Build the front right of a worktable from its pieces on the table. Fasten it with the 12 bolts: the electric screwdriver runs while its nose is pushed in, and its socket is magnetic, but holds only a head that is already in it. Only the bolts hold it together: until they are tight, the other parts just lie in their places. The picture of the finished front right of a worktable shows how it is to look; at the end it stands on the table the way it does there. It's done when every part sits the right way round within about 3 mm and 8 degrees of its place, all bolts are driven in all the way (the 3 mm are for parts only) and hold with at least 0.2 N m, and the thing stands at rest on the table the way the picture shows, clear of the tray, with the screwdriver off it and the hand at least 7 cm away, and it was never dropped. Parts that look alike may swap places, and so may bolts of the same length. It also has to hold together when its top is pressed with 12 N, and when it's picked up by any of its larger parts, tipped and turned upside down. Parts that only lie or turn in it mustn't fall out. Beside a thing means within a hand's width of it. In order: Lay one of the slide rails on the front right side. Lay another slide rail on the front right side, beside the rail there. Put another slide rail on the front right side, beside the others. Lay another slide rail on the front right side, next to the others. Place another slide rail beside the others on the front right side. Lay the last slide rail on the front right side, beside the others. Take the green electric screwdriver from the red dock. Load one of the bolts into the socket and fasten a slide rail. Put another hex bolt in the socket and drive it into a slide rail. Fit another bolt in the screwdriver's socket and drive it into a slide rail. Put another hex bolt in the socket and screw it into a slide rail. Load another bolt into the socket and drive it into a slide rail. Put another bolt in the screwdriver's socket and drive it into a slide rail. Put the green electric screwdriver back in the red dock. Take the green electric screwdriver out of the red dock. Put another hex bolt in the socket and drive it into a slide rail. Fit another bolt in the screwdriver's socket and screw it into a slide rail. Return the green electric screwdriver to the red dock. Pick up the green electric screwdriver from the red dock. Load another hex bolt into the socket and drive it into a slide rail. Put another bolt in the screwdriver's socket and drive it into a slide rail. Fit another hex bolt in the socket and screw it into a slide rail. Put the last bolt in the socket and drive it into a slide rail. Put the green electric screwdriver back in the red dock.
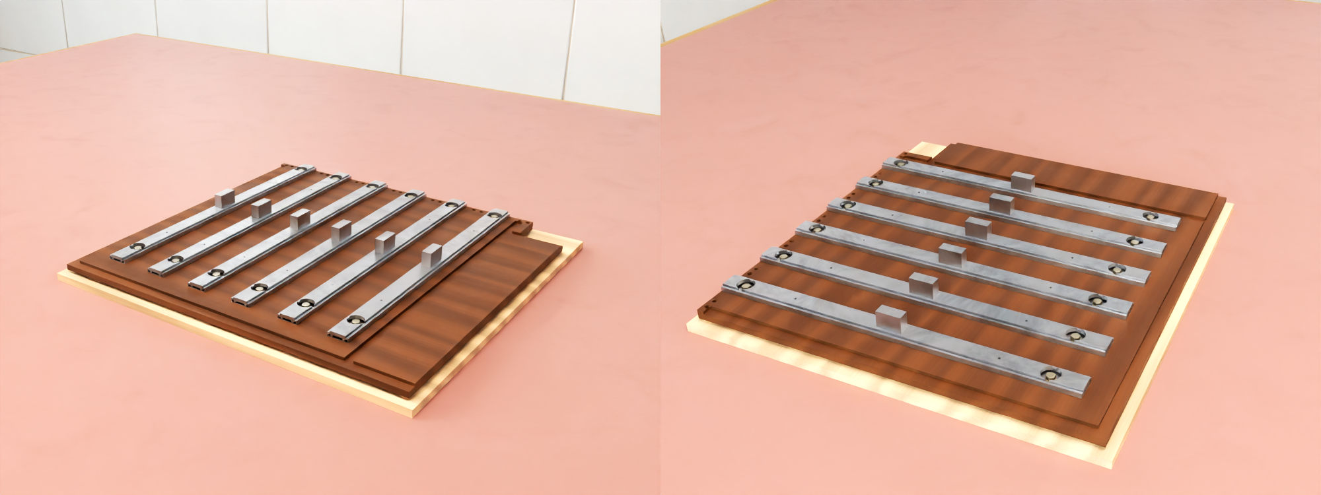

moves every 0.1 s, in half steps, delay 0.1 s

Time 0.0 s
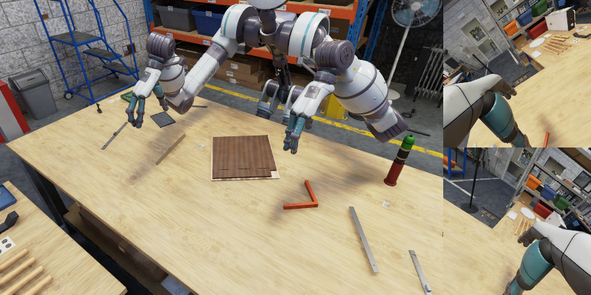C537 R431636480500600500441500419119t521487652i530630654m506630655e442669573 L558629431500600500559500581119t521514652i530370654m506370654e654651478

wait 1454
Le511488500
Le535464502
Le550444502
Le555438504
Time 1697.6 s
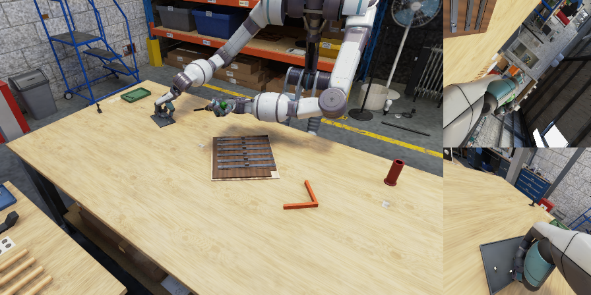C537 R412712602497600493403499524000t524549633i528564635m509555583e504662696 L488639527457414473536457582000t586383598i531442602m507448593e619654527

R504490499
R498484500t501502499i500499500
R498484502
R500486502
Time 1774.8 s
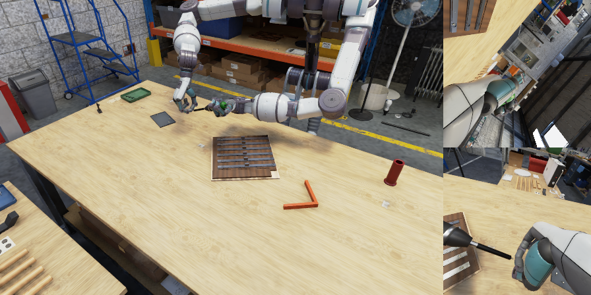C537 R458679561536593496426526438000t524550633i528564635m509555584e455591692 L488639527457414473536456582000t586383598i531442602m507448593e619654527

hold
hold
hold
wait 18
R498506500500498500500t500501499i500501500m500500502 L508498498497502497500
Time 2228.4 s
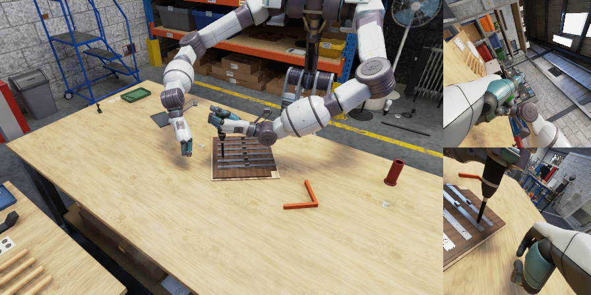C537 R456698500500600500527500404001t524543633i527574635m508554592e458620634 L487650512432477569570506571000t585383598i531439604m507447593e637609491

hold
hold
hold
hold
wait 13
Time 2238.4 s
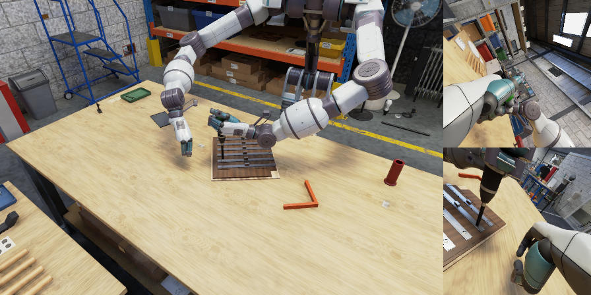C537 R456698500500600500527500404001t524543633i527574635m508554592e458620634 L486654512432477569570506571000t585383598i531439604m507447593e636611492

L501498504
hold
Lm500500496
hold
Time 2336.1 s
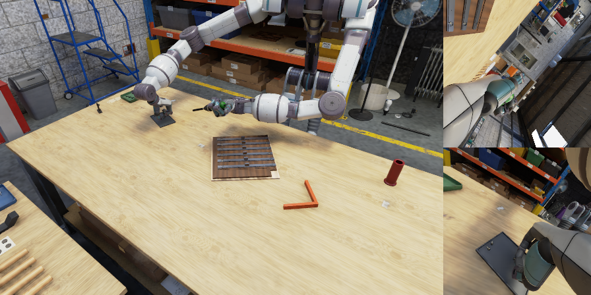C537 R413709595495600504563500577000t524549633i528565635m509555584e456618656 L488638526458413473535457584000t585383598i531440603m507448592e621660533

R500470500500504500500e489472507
R502464498498510502500
R505474497499520504500
R510490498499526506500
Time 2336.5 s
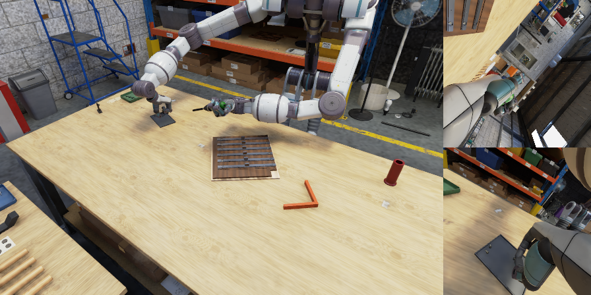C537 R413704595494600504566501575000t524549633i528565635m509555584e454614658 L488638526458413473535458584000t585383598i531440603m507448592e621660533

R507492496497528507500
R507494496497528507500
R507494494497528507500e497492513
R507496496497528505500
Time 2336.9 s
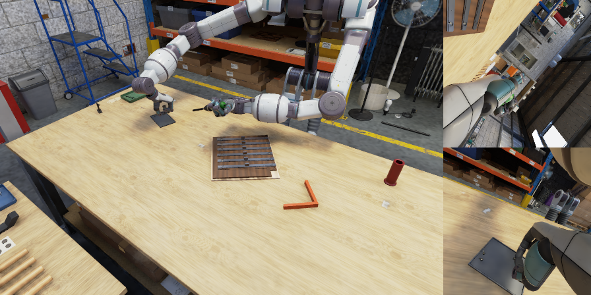C537 R415702594490599505580505560000t524549633i528565635m509555584e454614661 L488638526458413473535457584000t585383598i531440603m507448592e621660533

R507496496497528505500
R505496497497528507500
R506498499497528507500
R506498499497528507500
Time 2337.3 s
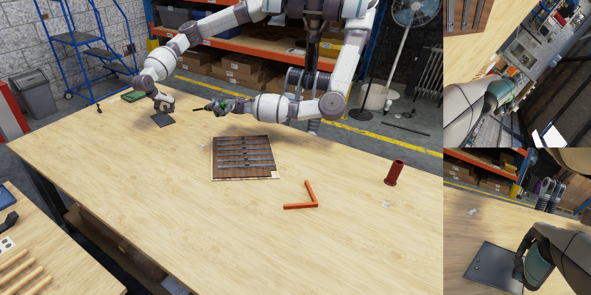C537 R416701593486599506590510542000t524549633i528565635m509555584e454613664 L488638526458413473535457584000t585383598i531440603m507448592e621660532

R507498496499528506500
R509498496499528506500
R507498494499528506500
R505498497499528506500
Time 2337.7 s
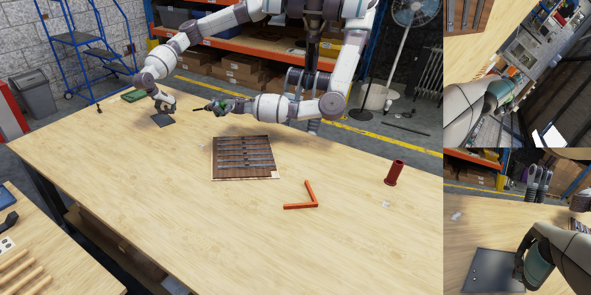C537 R417701592482598509596515522000t524549633i528565635m509555584e454612667 L488638526458413473535457584000t585383598i531440603m507448592e621660533

R505498497499528506500
R505496495499526506500
R507496494501526506500
R507498496501528506500
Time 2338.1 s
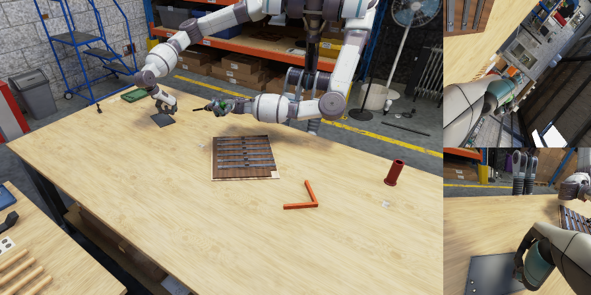C537 R418700592480597513598520502000t524549633i528565635m509555584e454611670 L488638526458413473535457584000t585383598i531440603m507448592e621660532

R507498496501528506500
R507498494501528506500
R505498495501528506500
R505500495503528505500
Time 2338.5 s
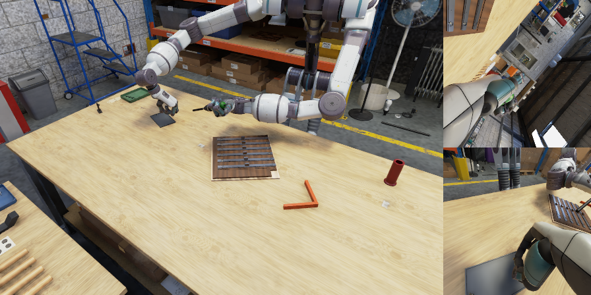C537 R420700591479596520595525482000t524549633i528565635m509555584e455610673 L488638526458413473535457584000t585383598i531440603m507448592e621660532

R505500495503528505500
R507498494503526505500
R505496497504526507500
R505496495504528507500
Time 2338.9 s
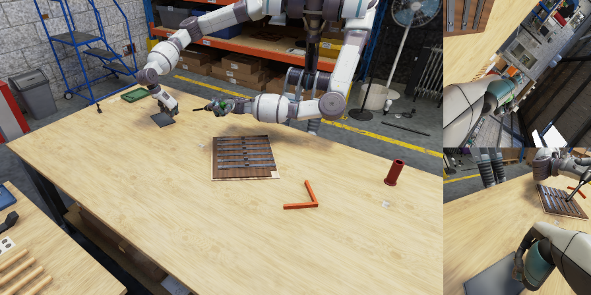C537 R421700590480594527588530464000t524549633i528565635m509555584e455609675 L488638526458413473535457584000t585383598i531440603m507448592e621660533

R505496495503528505500
R505496495503528503500
R505498495503528503500
R505498495505528505500
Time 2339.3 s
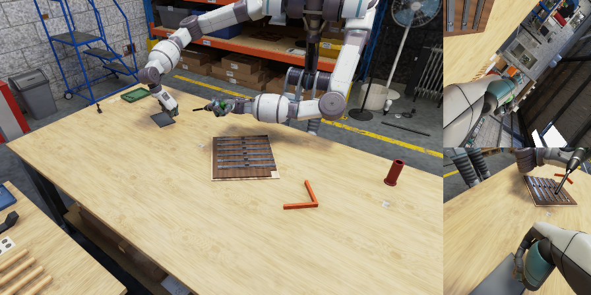C537 R422699589482592534577535447000t524549633i528565635m509555584e455608676 L488638526458413473535457584000t585383598i531440603m507448592e621660533

R505496495505528505500
R505496495505526503500
R505498495505526503500
R505498495507528503500
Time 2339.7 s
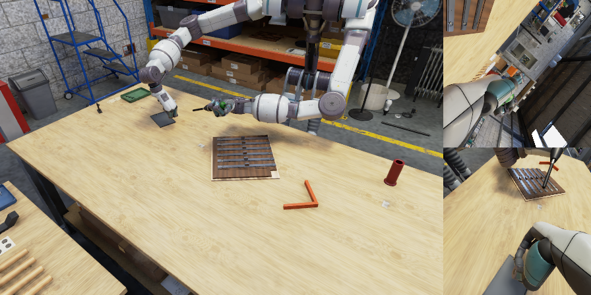C537 R423698588487590541564539434000t524549633i528565635m509555584e455608677 L488638526458413473535457584000t585383598i531440603m507448592e621660533

R503498495507528503500
R503498493505528503500
R505500493505528503500
R505498495507528503500
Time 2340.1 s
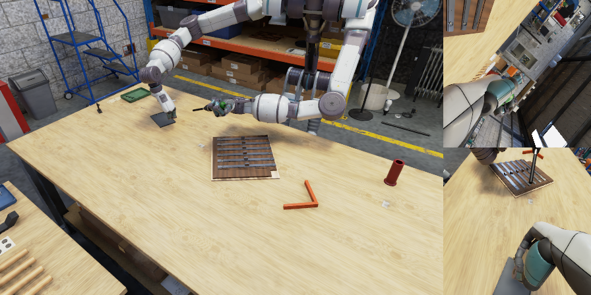C537 R424698587495588547548544424000t524549633i528565635m509555584e455608677 L488638526458413473535457584000t585383598i531440603m507448592e621660533

R505498495507526503500
R503496495506526501500
R503498497506528501500
R502498498506528501500
